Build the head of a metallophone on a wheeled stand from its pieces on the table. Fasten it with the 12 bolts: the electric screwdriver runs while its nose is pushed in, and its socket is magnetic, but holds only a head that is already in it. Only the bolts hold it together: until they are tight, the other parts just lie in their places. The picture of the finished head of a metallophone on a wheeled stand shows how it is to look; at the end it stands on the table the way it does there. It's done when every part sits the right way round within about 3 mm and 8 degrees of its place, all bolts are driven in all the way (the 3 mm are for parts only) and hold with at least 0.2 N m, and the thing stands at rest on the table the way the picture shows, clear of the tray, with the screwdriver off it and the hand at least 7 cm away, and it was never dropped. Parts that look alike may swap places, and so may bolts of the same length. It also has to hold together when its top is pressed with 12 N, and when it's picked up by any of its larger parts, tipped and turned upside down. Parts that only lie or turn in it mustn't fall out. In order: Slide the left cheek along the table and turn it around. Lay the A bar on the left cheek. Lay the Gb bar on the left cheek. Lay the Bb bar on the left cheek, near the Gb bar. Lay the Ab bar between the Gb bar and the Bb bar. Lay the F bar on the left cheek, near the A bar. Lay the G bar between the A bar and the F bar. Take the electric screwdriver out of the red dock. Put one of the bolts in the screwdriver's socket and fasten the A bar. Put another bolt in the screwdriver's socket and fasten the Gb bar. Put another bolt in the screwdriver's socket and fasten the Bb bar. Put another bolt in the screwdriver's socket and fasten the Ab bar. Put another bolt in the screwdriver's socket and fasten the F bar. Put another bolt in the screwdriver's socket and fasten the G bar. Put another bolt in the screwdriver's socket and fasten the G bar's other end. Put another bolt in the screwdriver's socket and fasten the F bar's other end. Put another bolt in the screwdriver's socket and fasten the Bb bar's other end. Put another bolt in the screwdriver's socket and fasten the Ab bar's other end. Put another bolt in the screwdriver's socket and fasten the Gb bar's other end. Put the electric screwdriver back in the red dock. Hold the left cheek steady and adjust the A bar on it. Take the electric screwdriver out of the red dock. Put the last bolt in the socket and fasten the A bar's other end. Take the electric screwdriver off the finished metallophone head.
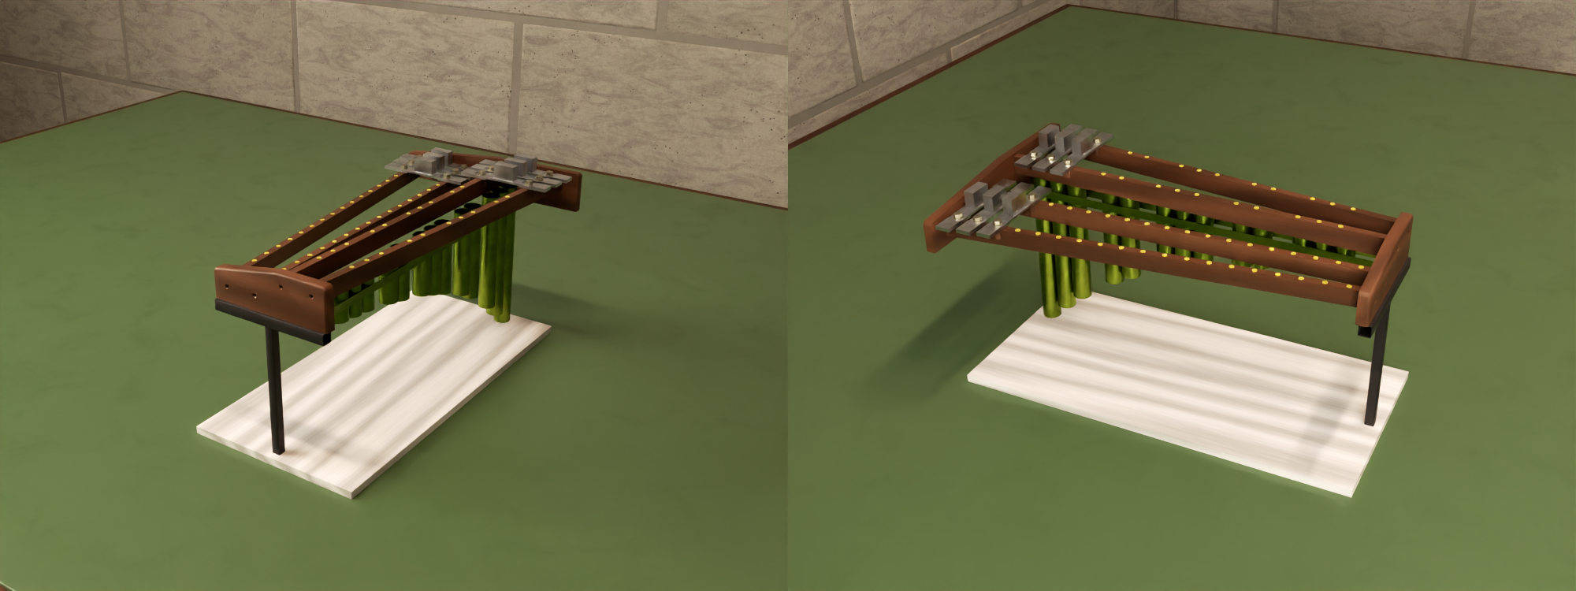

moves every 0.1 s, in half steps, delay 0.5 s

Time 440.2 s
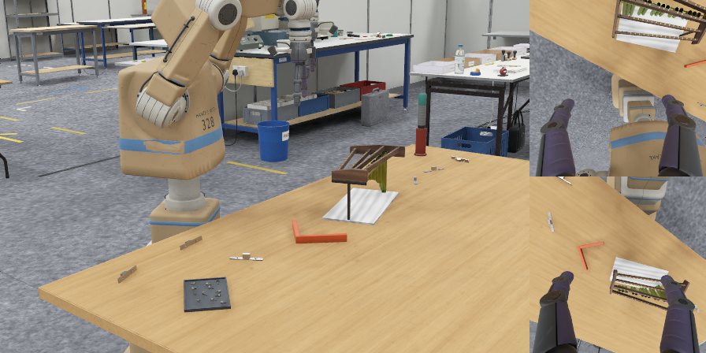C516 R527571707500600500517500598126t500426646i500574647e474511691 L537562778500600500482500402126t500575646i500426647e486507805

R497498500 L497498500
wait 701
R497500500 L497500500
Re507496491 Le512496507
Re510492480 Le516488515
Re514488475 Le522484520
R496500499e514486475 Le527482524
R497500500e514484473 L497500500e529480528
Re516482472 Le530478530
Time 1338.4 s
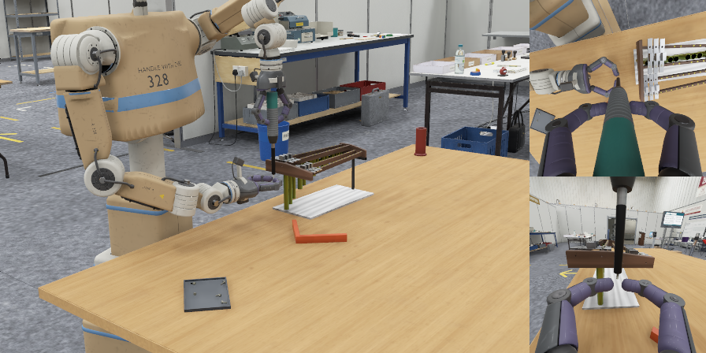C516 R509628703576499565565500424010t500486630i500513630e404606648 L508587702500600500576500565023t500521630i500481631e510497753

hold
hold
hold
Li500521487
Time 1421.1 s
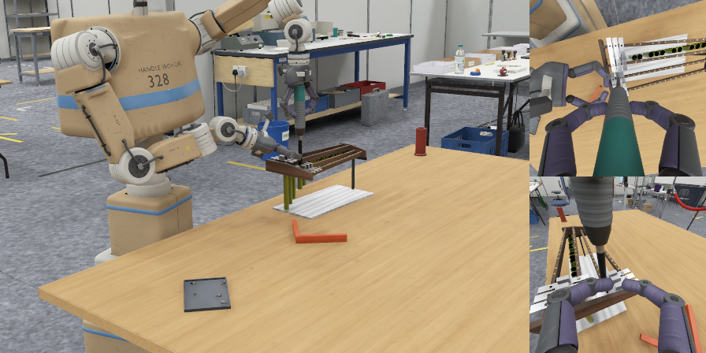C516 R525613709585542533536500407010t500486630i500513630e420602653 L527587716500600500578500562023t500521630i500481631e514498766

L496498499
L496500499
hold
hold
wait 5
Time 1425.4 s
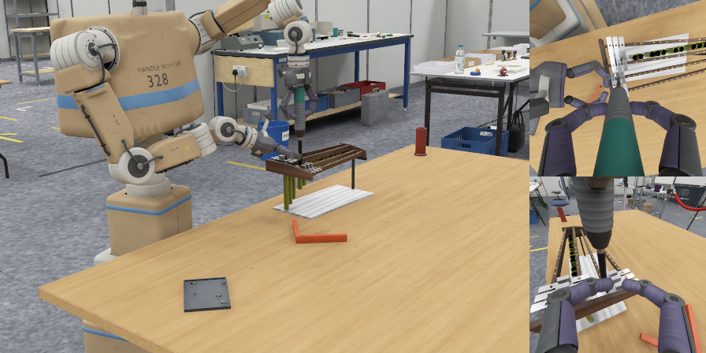C516 R525613709585541533536500407010t500486630i500513630e420602653 L527588715501600500578499562024t500522629i500481630e515499765

Li500521489
hold
hold
hold
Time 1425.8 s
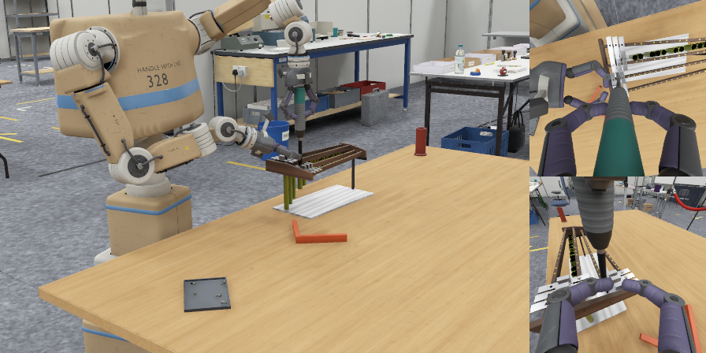C516 R525613709585541533536500407010t500486630i500513630e420602653 L527589715500600500578499562024t500522629i500481630e515499765

hold
hold
L498516503
hold
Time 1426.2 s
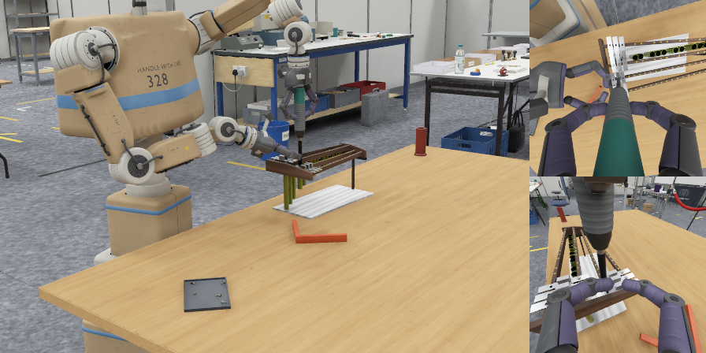C516 R525613709585541533536500407010t500486630i500513630e420602653 L527589715501600500578499562024t500522629i500481630e515499765

L498518503
hold
hold
hold
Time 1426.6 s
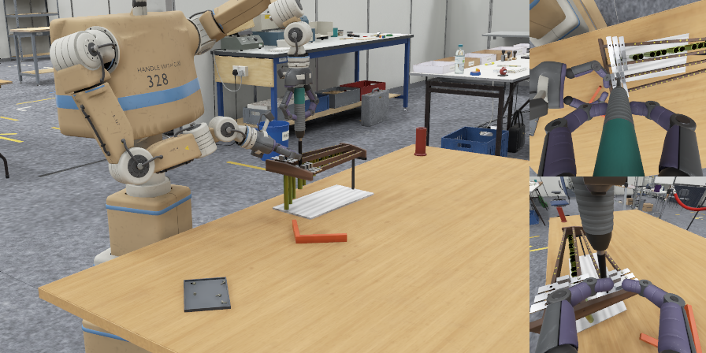C516 R525613709585541533536500407010t500486630i500513630e420602653 L527589715501600500578499562024t500522629i500481630e515499765

hold
hold
hold
hold
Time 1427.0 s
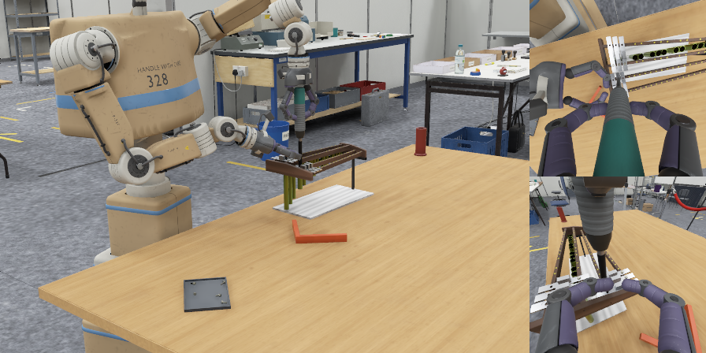C516 R525613709585541533536500407010t500486630i500513630e420602653 L527589715501600500578499562024t500522629i500481630e515499765

L496518502
hold
hold
L497516500
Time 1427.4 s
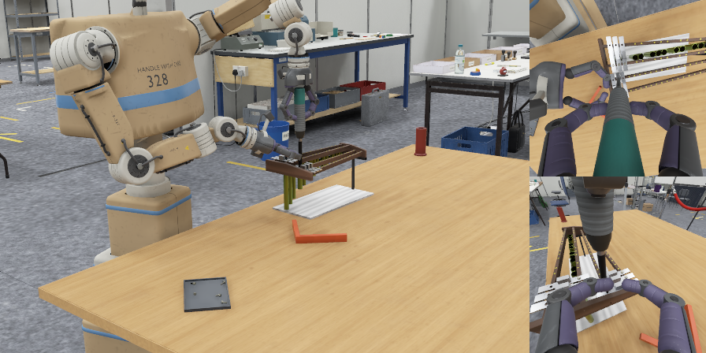C516 R525613709585541533536500407010t500486630i500513630e420602653 L527589715500600500578499562024t500522630i500481630e515500765

hold
hold
L496518502
hold
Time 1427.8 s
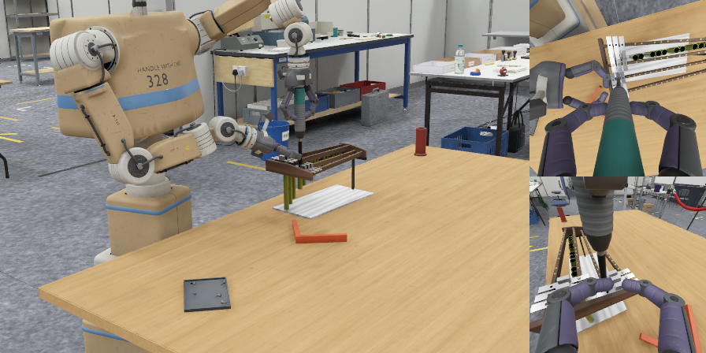C516 R525613709585541533536500407010t500486630i500513630e420602653 L527589715501600500578499562024t500522630i500481630e515500765

hold
hold
hold
hold
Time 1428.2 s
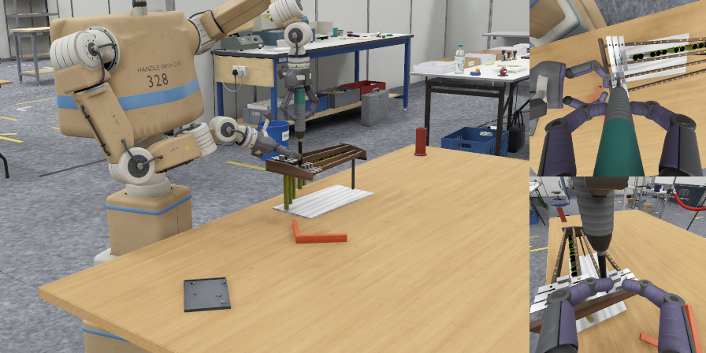C516 R525613709585541533536500407010t500486630i500513630e420602653 L527589715501600500578499562024t500522630i500481630e515500765

hold
hold
Le547606508
hold
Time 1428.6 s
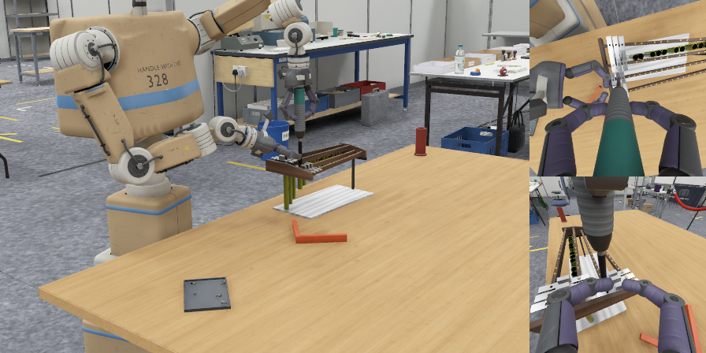C516 R525613709585541533536500407010t500486630i500513630e420602653 L527589715501600500578499562024t500522630i500481630e515500765

hold
hold
hold
hold
hold
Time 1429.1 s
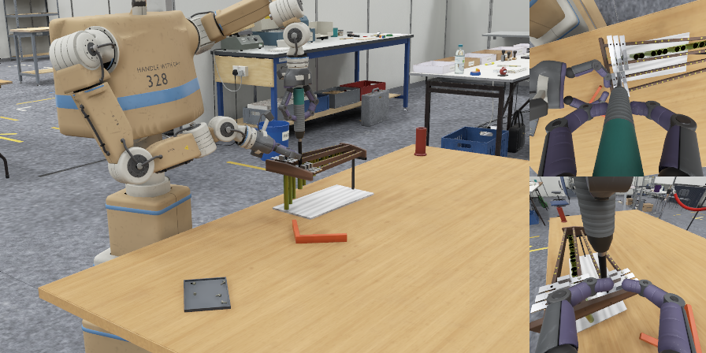C516 R525613709585542533536500407010t500486630i500513630e420602653 L527589715501600500578499562024t500522629i500482630e520510766

hold
hold
hold
hold
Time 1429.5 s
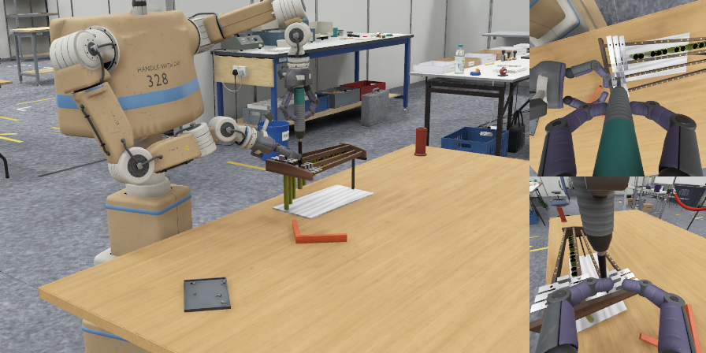C516 R525613709585541533536500407010t500486630i500513630e420602653 L527589715501600500578499562024t500522630i500481630e520511767

hold
hold
L498516503
L498506503
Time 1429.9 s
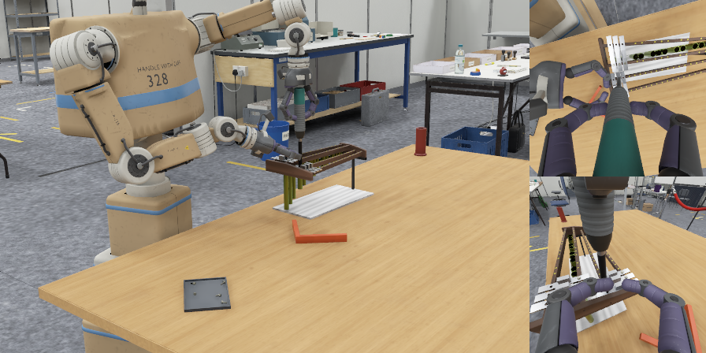C516 R525613709585541533536500407010t500486630i500513630e420602653 L527589715501600500578499562024t500522630i500481630e520511767

L496496502502500501500e496492499
L496494505
L497498510i500521488e498488509
L504502518495500504500e500490526
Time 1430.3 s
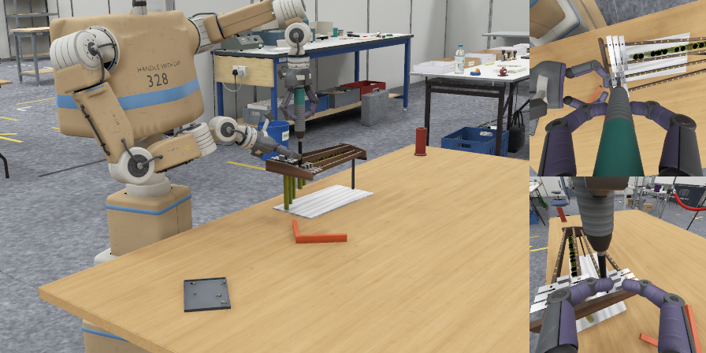C516 R525613709585541533536500407010t500486630i500513630e420602653 L527589715501600500578499562024t500522630i500481630e520511767

L511504521490500510500e502494540
L518506526485500516500t500487493e502500550
L522506530482500519500
L523508533481502521500e506516555
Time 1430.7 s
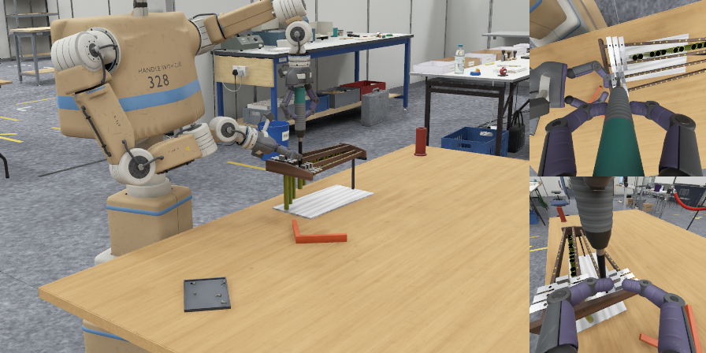C516 R525613709585541533536500407010t500486630i500513630e420602653 L527588716500600500578500562023t500521630i500481631e520509768

L524510531480502520500i500522487
L520512526484502518500
L516510522486500515500
L509504515493500509500
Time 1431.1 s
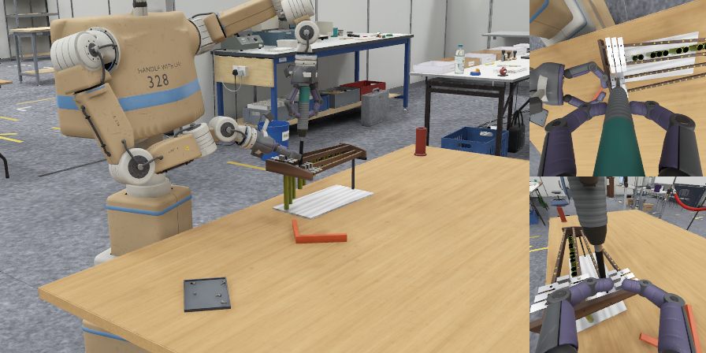C516 R525613709585541533536500407010t500486630i500513630e420603653 L531589721488598487577517562024t500521630i500481631e520509778

L501496506
L498486503
L499476504
L502466507i500521487
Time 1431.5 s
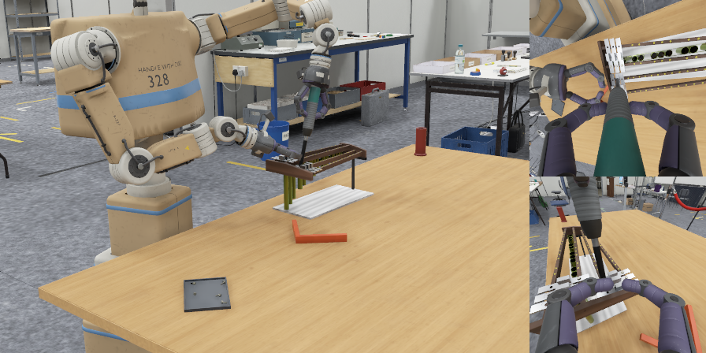C516 R525613709585542533536500407010t500486630i500513630e420602653 L535590725477594476574533558024t500521630i500481631e521513788

L502464507
L502472504
hold
L498494499
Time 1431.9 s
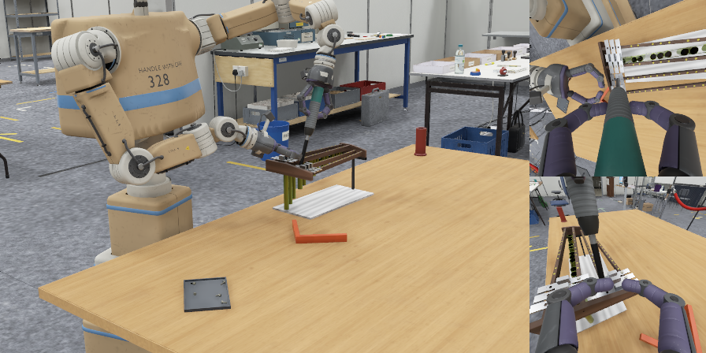C516 R525613709585542533536500407010t500486630i500513630e420603653 L536588726475593475574535558023t500522630i500481631e520512789

hold
hold
hold
hold
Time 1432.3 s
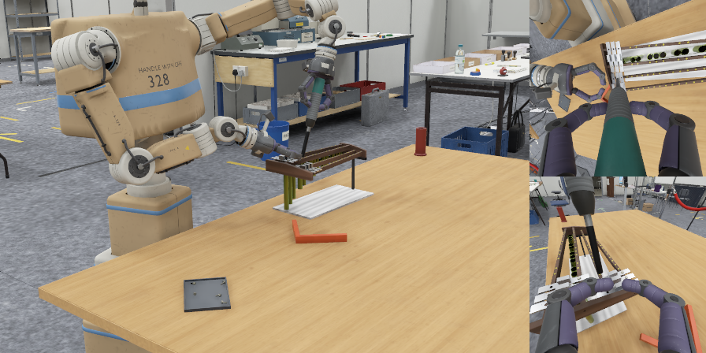C516 R525613709585541533536500407010t500486630i500513630e420603653 L537584728475594475574535558023t500521630i500481631e520509788

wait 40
R494494488488494496500 L487486497506500495500e493482492
R488488473475484490500 L476472494517498485500e485458483
R480488457457474484500 L466458491523498477500
R478492447444466477500 L462452491528496474500e469432461
R475496440434460474500 L465454493527496475500e462428451
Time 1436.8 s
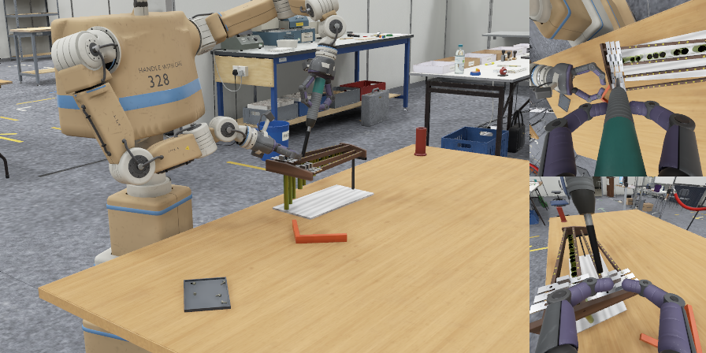C516 R525613709585542533537499407010t500486630i500513630e420603653 L537584728475594475574535558023t500522630i500481631e520509788

R476496436428454472500 L469460494524498478500e461436449
R475498435427454474500 L480474497515498487500
R473498436428454472500e507452399
R473498436428454472500 L497494500
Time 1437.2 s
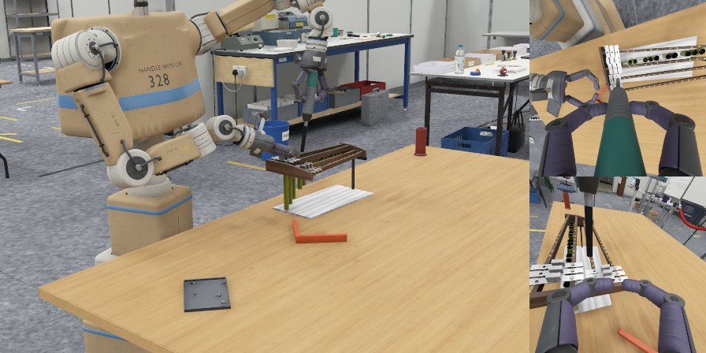C516 R522612701584542535549469419010t500486630i500513630e420602640 L532577727489599489576515563023t500521630i500481631e515499783

R473496436428452475500
R471496437428452475500
R470496434428452475500
R472498435430452476500
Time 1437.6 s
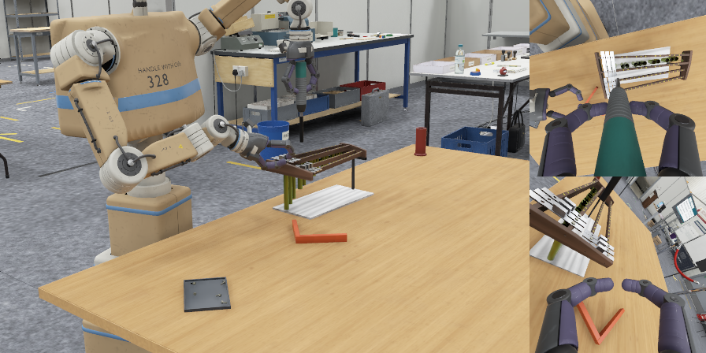C516 R517612688581545539558426465010t500486630i500513630e421594618 L529572726500600501576499565023t500521630i500481631e510490777

R472496435432450477500
R472498438433450479500
R472498435432450477500
R474498439435450480500
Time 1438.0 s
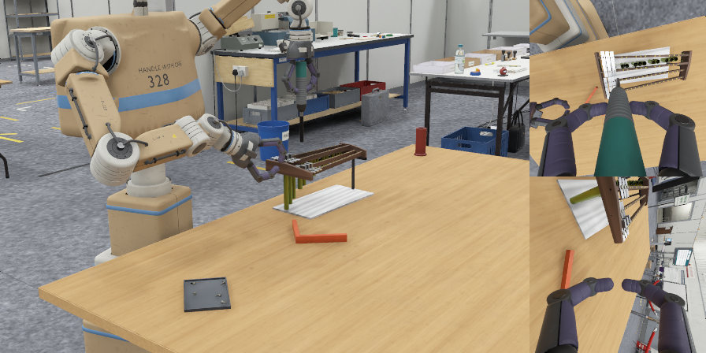C516 R511611674576550541543414526010t500486630i500513630e420583602 L529572726500600501576500565023t500521630i500481631e510490777

R475498438436450481500
R475496438438450482500
R474496439438450485500
R474496439438448485500
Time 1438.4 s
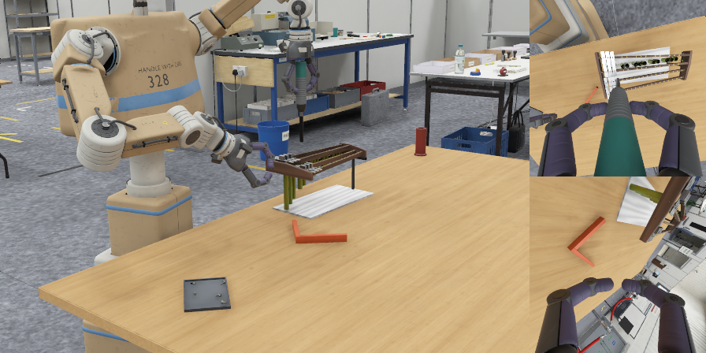C516 R505612660571558540510435575010t500486630i500513630e416572591 L529572726500600501576500565023t500521630i500481631e510490777

R475496438440448486500
R473496436441448487500e488456483
R474496439443448492500
R474496439443446492500
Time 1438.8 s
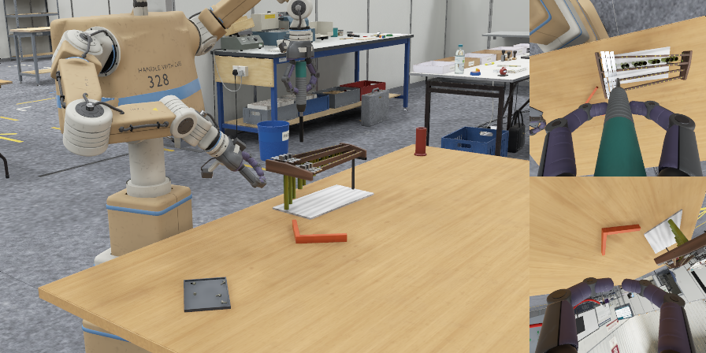C516 R500612647565566537472476593010t500486630i500513630e412562584 L529572726500600501576500565023t500521630i500481631e510490777

R474494439446446494500
R474494439448446495500
R475496438448448498500
R474498439450446499500
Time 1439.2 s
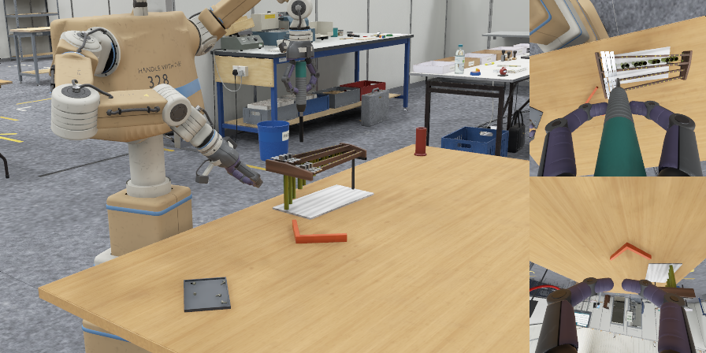C516 R494612633559575530438518577010t500486630i500513630e408553580 L529572726500600501576500565023t500521630i500481631e510490777

R474496442452444500500
R474496442455446503500
R474496439456446504500
R474498439458448505500
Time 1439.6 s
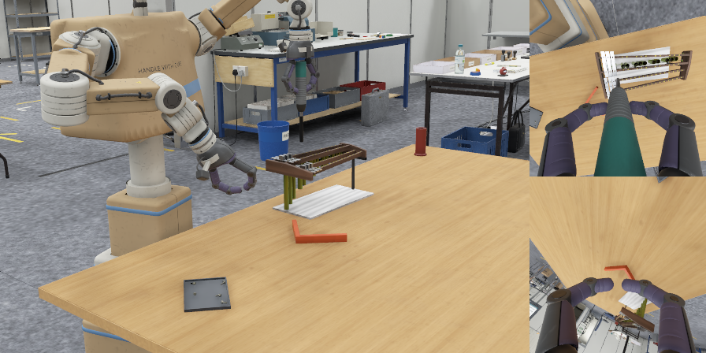C516 R489612620552582522417543536010t500486630i500513630e405547578 L529572726500600501576500565023t500521630i500481631e510490777

R471498440458446508500
R473498441461446511500
R474498442463446512500
R476506443465446513500
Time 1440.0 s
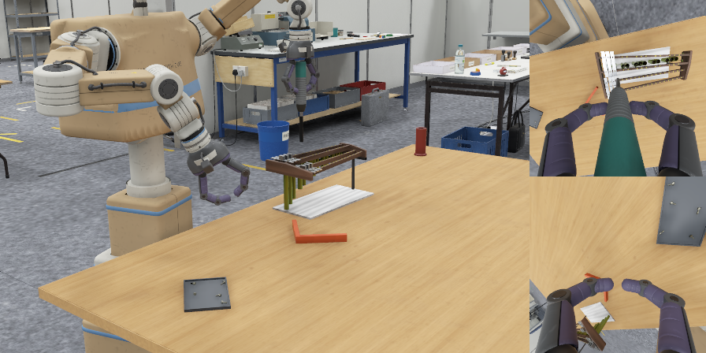C516 R483612604543589512413545479010t500486630i500513630e403543578 L529572726500600501576500565023t500521630i500481631e510490777

R479516446469448514500e514490501
R483530457472452516500
R488540470475454516500
R494546488480462512500
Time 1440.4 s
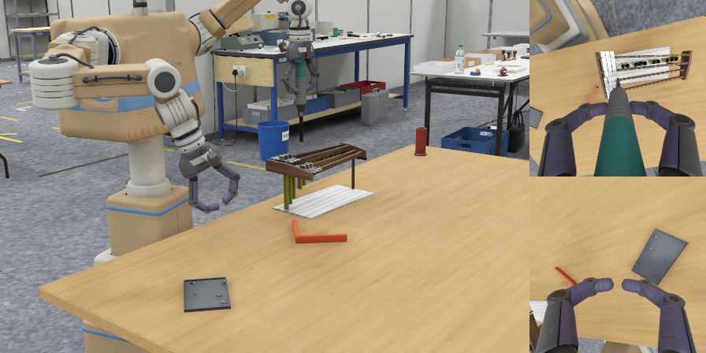C516 R477612591534594502427528437010t500486630i500513630e402540577 L529572726500600501576500565023t500521630i500481631e510490777

R498546496484470511500
R502562501489480507500
R503584502
R500600503
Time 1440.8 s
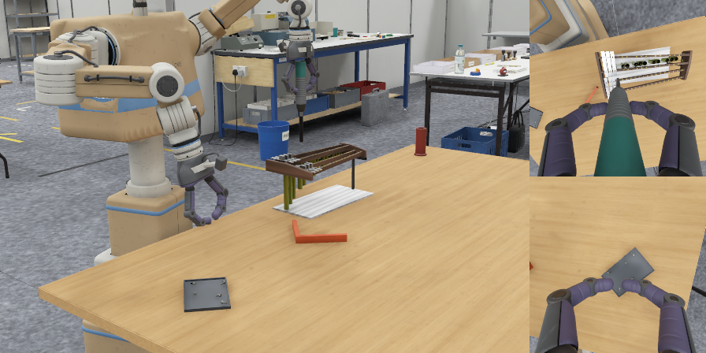C516 R474620582524597495452507413010t500486630i500513630e406539578 L529572726500600501576500565023t500521630i500481631e510490777

R499598502
R496586502
R496566502
R498540503
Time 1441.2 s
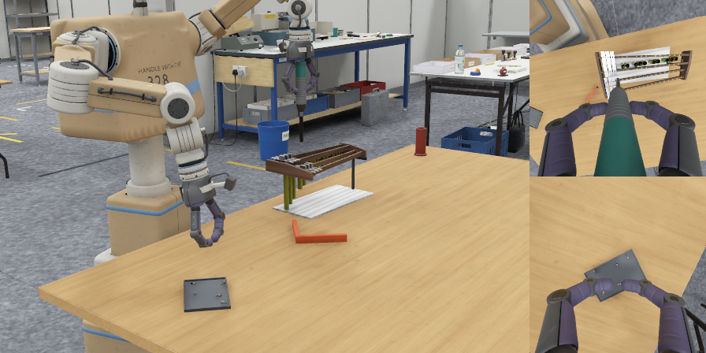C516 R474633582520598492463500407010t500486630i500513630e411545579 L529572726500600501576500565023t500521630i500481631e510490777

R498514503
hold
hold
Li500521488
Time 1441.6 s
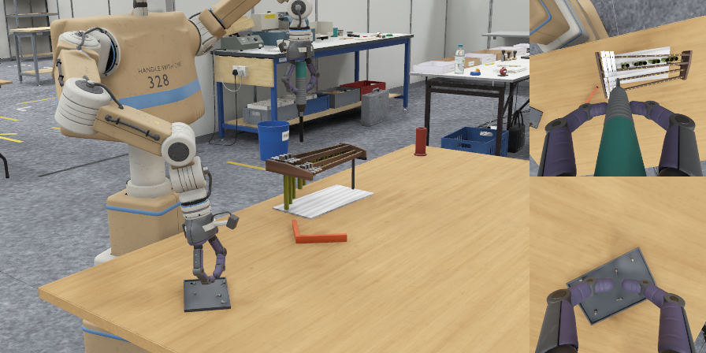C516 R474653582520598492463500407010t500486630i500513630e413554582 L529572726500600501576500565023t500521630i500481631e510490777

hold
hold
hold
hold
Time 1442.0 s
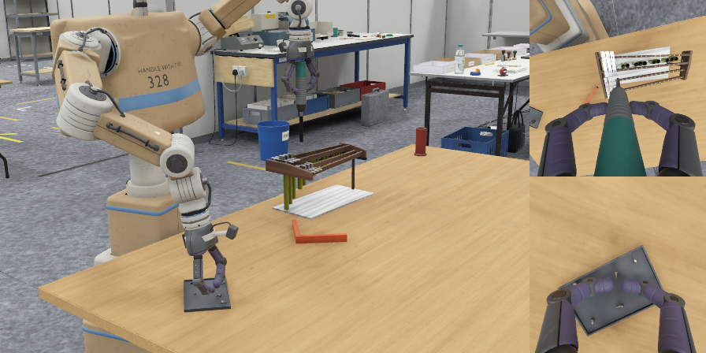C516 R474654582521597492462500407010t500486630i500513630e413555582 L529572726500600501576500565023t500521630i500481631e510490777

hold
hold
hold
hold
hold
hold
hold
hold
hold
hold
Lt500486492
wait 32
R499498502
R503506502500502500500
R505516504
R503518502500502500500
R500512503
R500504503
R498500503
Rt500505501i500496501
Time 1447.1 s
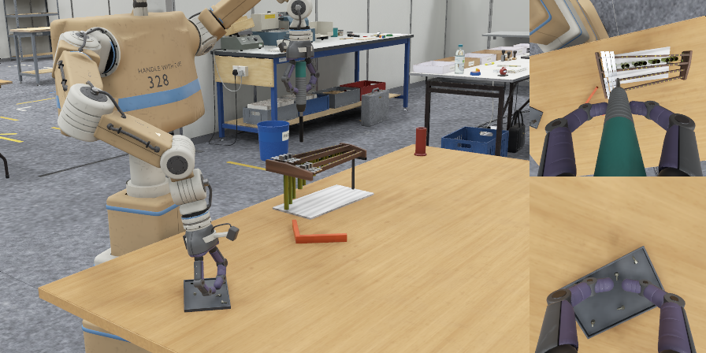C516 R475657582521597492462500408010t500486630i500513630e415557583 L529572726500600501576500565023t500521630i500481631e510490777

hold
Ri500496501
Rt500503500i500495500
Rt500503500i500495500
Rt500503500
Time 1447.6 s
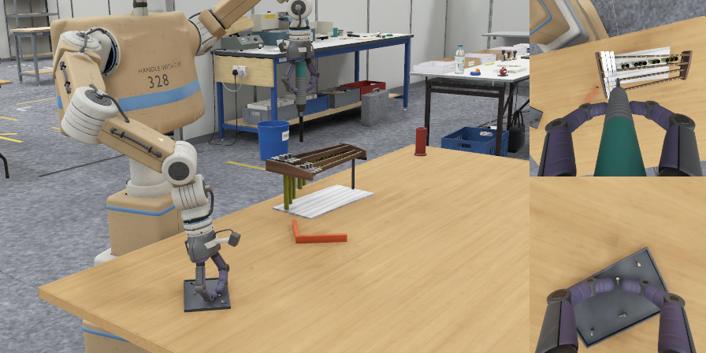C516 R475658582521597492461500408009t500487629i500513630e415558584 L528572726500600501576500565023t500521630i500481631e510490777

Rt500500499i500498499
Rt500502498i500494497
Rt500505496i500491494
hold
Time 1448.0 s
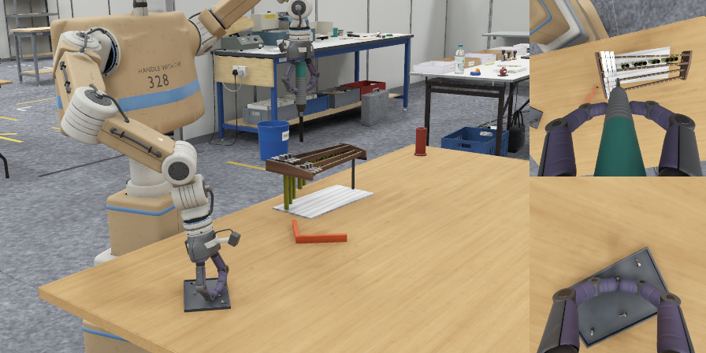C516 R475658582521597492461500408000t500493630i500507630e415558584 L529572726500600501576500565023t500521630i500481631e510490777

Ri500491495
hold
hold
hold
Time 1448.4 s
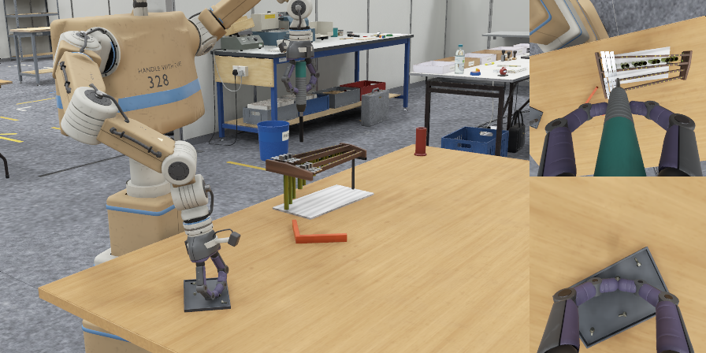C516 R475658582521597492461500408000t500493629i500506630e415558584 L529572726500600501576500565023t500521630i500481631e510490777

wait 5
R498490506501502498500 L492496494
R500474513504508498500 L476498476
R506464522511520496500 L459500458e493494459
R508470532521532493500 L449502445
R511478544528544494500 L443504436
R512482553534550496500 L441506432
